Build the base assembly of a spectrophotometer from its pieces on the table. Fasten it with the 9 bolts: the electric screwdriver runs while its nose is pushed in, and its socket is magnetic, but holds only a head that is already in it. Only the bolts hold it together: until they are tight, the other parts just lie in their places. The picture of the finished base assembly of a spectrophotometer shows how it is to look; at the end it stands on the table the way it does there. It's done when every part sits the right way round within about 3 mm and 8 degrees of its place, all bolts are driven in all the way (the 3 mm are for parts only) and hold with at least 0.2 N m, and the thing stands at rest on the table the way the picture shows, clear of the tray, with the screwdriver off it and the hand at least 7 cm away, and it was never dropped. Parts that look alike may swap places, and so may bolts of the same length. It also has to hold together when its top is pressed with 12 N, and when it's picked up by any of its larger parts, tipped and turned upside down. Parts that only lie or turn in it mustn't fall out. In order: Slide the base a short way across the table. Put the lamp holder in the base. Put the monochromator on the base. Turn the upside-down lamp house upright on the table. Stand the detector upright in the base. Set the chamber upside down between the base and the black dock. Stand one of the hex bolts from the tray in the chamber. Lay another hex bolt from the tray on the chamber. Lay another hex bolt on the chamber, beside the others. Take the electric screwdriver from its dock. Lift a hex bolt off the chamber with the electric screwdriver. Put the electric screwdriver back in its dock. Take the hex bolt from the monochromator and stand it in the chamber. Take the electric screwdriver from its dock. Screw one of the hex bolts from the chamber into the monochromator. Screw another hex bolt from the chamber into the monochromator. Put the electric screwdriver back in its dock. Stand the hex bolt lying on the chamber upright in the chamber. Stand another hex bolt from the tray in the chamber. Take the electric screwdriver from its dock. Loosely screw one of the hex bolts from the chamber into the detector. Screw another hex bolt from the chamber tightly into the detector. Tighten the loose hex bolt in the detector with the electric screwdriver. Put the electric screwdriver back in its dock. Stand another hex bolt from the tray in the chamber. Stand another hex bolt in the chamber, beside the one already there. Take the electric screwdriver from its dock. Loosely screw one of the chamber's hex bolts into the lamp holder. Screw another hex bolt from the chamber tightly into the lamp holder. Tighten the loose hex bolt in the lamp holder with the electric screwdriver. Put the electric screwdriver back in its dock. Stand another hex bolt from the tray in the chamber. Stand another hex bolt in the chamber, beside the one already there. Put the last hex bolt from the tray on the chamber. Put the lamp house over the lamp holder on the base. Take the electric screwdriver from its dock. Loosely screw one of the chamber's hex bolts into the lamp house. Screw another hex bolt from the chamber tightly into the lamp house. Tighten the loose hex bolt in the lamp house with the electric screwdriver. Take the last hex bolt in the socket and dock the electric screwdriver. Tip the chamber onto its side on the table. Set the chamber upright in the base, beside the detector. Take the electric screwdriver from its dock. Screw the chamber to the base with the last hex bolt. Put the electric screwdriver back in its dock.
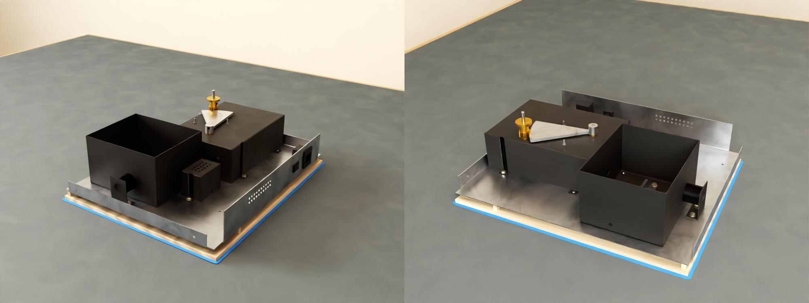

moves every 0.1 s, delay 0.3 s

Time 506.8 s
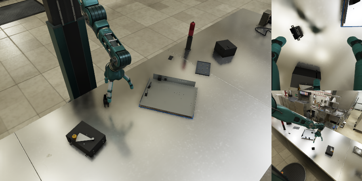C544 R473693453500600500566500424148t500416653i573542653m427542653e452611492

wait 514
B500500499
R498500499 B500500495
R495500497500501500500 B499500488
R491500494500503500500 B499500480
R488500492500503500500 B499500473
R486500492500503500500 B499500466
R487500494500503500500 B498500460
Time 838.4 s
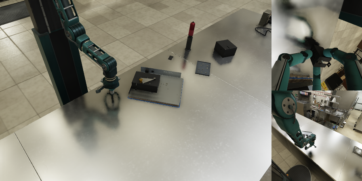C544 R461724493489580560486439578032t500481653i523513653m476514652e418643512

Rt500503498i496498498m503498499
Rt500507495i489494495m510494496
Rt500511493i483490492m517490492
Rt500512493i482489491m519489491
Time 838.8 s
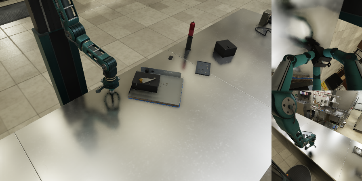C544 R461724493489580559486439578028t500487653i523513653m475514652e418643512

Rt500510495
hold
hold
hold
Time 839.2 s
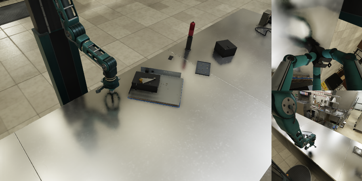C544 R461724493489580559486439578022t500490650i520512651m478513651e418643513

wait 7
Rt500508496
hold
hold
R500497500
R500493500
R500486500
R500477500i482490491m518489491
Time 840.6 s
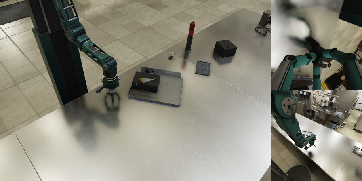C544 R461724493489580560486439578022t500490650i520512651m478513651e418643513

R500477500497500499500
R499487500490499496500
R498494500485498494500
R498496500483498494500
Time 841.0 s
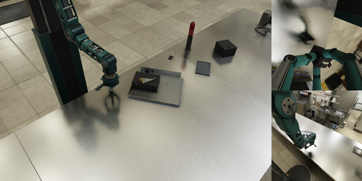C544 R461716493489580559485440579022t500490650i520512651m478513651e415644515

R498496499482498494500
R498496499482498493500
R498497500483498493500
R498497500483498494500
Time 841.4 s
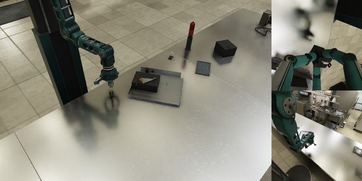C544 R460714492495592539480461590022t500490650i520512651m478513651e405645524

R498497499482498494500t500507497
R499497499482498493500
R499498499483498493500
R498498500484498494500
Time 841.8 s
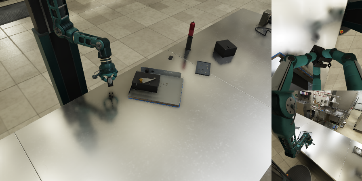C544 R460712491502599513474488596022t500490650i520512651m478513651e394645530

R498498500486498495500m519489490
R499498499489499496500
R499499499493499498500
R500500500
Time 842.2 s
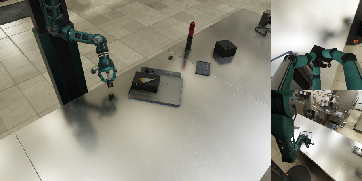C544 R459711490511599488472515595022t500490651i520512651m478513651e385644531

R500500500500500500500
R500500500
hold
hold
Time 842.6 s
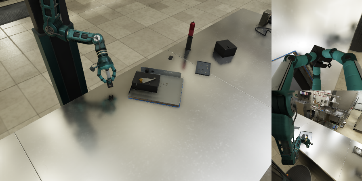C544 R459711490514597479471524593022t500490651i520512651m478513651e383644531

R500499500
Re498506500
R500499500e497512500
Re496516501
Re497517500
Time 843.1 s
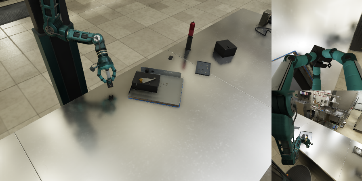C544 R459710490514597480471524593022t500490651i520512651m478513651e383645531

Re497518500
Re498518500
R500500500t500506497e499517500
Re499514500
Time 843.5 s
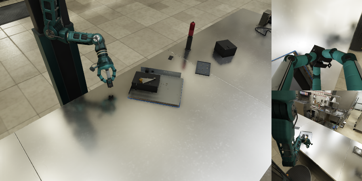C544 R459711490514597480471524593022t500490651i520512651m478513651e382652531

R500501500
Re500505500
R501500500
hold
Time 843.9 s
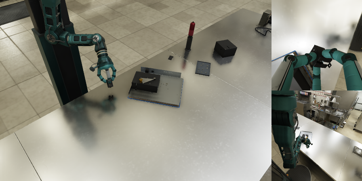C544 R459711490514597480471524593022t500490651i520512651m478513651e381658531

hold
hold
Rm519488490
hold
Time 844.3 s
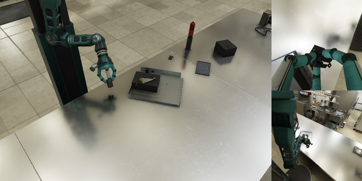C544 R459711490514597480471524593022t500490651i520512651m478513651e382658531

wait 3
Ri482490490
R500500500499500500500
R500501500497501500500
R501502500493501499500
R502503500489501499500
R502505500486501499500
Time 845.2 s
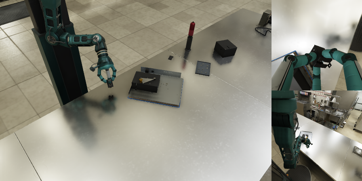C544 R459711490513597478471525592022t500490651i520511651m478513651e382658531

R502505500483501497500
R501506500482500496500
R500506500482499495500
R499506499483498494500m519488489
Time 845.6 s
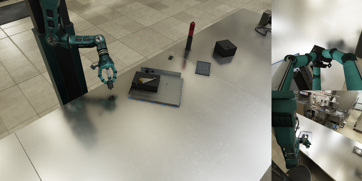C544 R460712489515590458474544586022t500490651i520511651m478513651e382658527

R497506499484497494500m519488489
R497506499484496494500m519488489
R497508498483496493500m519488490
R496509498484496493500m519488490
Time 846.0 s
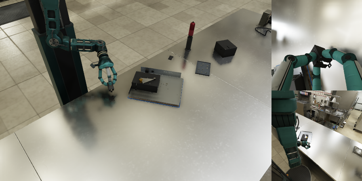C544 R460715488523574437476567570022t500490651i520511651m478513651e383659523

R496511498485495494500m519488490
R496513498486495494500m519488490
R497512499490496495500m519488490
R497509499493497497500i482489490m519488490
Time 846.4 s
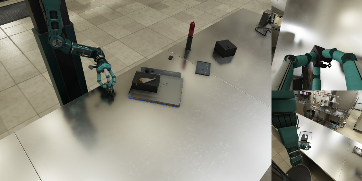C544 R459718487534554423479584550022t500490651i520512651m478513651e388659522

R498505499496498499500m519488490
Rm519488490
Rm519488490
hold
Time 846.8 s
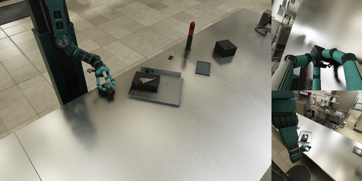C544 R458721486540542419481591538022t500490651i520511651m478513651e394660525

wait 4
Rm519488489
Rm519488489
R500500500500500499500m519488489
Rm519488490
Rm519488490
Rm519488490
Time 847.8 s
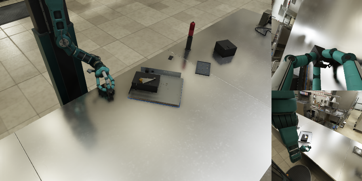C544 R458721486540542419481591538022t500490651i520512651m478513651e394660525

Rm519488490
Rm519488490
Rm519488490
Rm519488490
Rm519488490
Ri481489490m519488490
Rm519488490
Rm519488490
Rm519488490
Rm519488490
Rm519488490
Rm519488489
Rm519488489
Rm519488489
Rm519488489
Rm519488489
Rm519488489
Rm519488489
Rm519488489
Rm519488489
Rm519488489
Rm519488489
Ri481488489m519488489
Ri481488489m519488489
Ri481488489m519488489
R500501500499498499500i481488489m519488489
R499502500498495498500i481488489m519487489
R498502499496492497500i481488489m519487489
R497503498495490496500i481488489m519487489
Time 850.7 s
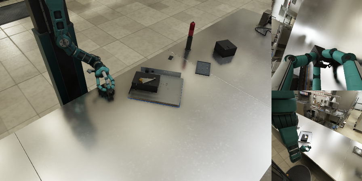C544 R458721486541542419482591538022t500490651i520511651m478513651e394660525

R498504499496491497500i481488489m519487489
R499504500498494498500i481488489m519487489
R500504500499497499500i481488489m519487489
R500505500i481488489m519487489
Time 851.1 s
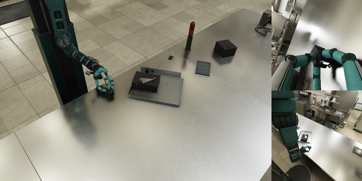C544 R457722486552535422482594530022t500490651i520511651m478513651e395660525

R500505500500499500500i481488489m519487489
R500504500i481488489m519487489
Ri481488489m519487489
Ri481488489m519487489
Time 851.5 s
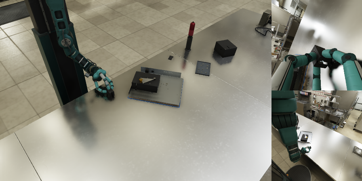C544 R457724486556533424482594528022t500490651i520511651m478513651e399661527

Ri481488489m519487489
R500501499i481488489m519487489
Ri481488489m519487489
Ri481488489m519487489
Ri482488489m519487489
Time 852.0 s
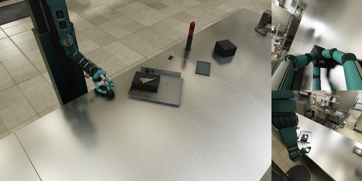C544 R457725486557533425482594528022t500490651i520511651m478513651e400661527

Ri482488489m519487489
R500502500i482488489m519487489
Ri482488489m519487489
Ri482488490m519487489
Ri482488490m519487489
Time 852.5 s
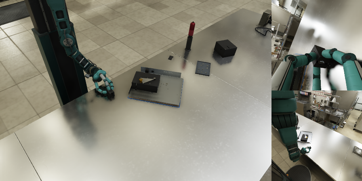C544 R457725486557533424482594528022t500490651i520511651m478513651e400661527

Ri482488490m519487489
Ri482488490m519487489
R500502499500500500500t500505498i485490492m516489492
Rt500502499i494496497m506496497
Rt500499500i501500500m499500500
Rt500499500
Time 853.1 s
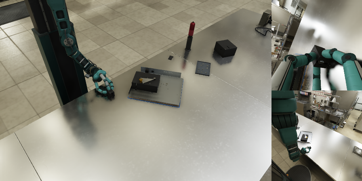C544 R457725486557533424482595527022t500490651i520511651m478513651e401661527

Rt500498500i501501500m499501500
Rt500498500i502501500m498501500
Rt500494500i504503500m496502500
Rt500484501i507504501m493504501
Rt500482501
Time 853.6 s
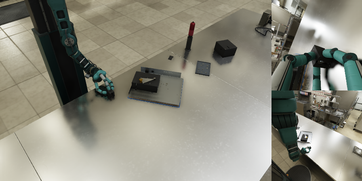C544 R457725486557533424482594527027t500487651i522513651m476514651e402661528

Rt500490501i502501501m497502501
Rt500494500i502501500m497502500
Rt500492500i507504500m493504500
Ri506503500m495503500
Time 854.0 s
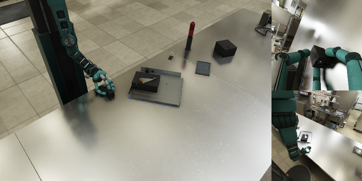C544 R457725486557533424482594527048t500470652i528516652m470518652e402661528

Ri503502500m497501500
Rm501499500
Rm503498500
hold
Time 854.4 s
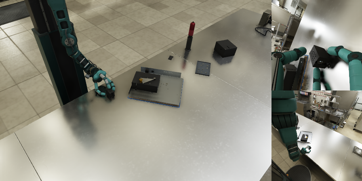C544 R457725486557533424482594527061t500463652i533519652m465520652e402661528

hold
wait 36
R498499502
R496498505
R493496509
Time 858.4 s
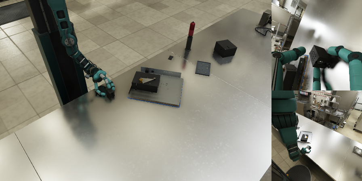C544 R457725486557533424482594527058t500462652i533519652m468519652e402661528

R490494513
R489494514
R489495513
R493497508
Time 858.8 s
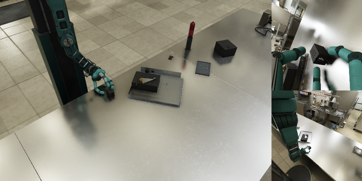C544 R454724490557533424482594527058t500462652i533519652m468519652e397660525

R498499504
hold
R500500500
hold
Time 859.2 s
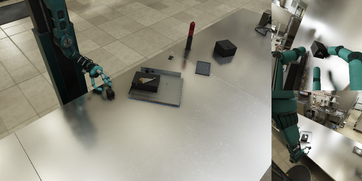C544 R451722494557533424482594527058t500462652i533519652m468519652e396660523

R500498500
R500492500e499493499
R500484500e501484501
R500478500e502477502
R500475500e501474502
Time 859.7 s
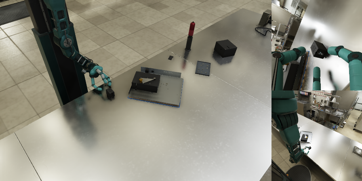C544 R452722494556533424482594527058t500462652i533519652m468519652e395659522

R500475500e501474501
R500479499e502477502
R500487499e502484502
R500495500
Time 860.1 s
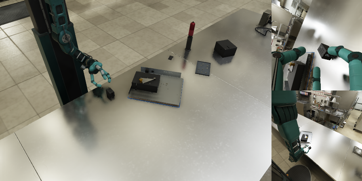C544 R452712494557533424482595527058t500462652i533519652m468519652e395649522

hold
hold
hold
hold
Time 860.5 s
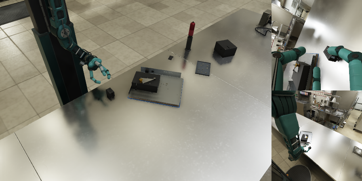C544 R452707494557533424482594527058t500462652i533519652m468519652e396645522

hold
B500500503
R501500502 B499500509
R503500504500499500500 B498500516
R504500506500497500500 B498500523
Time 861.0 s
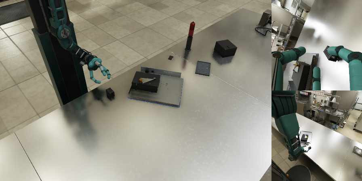C544 R452707494557533424482594527058t500462652i533519652m468519652e396645522

R504500508500497500500 B497500530
R505500508500497500500 B496500537
R505499507500497500500 B496500542
R503499507500497500500 B495500548
